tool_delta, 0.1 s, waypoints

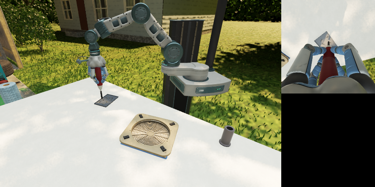R -264 365 878, 1 100 0, 28 0 96, 27, tips 0 -21 157, 24 0 157, 0 26 156, -23 0 157. Base. Camera 523, 0 47 88, 100 0 0

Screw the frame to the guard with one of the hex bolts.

R499482500501500556485t499522488i464498476m495461472r540498474 B500500499
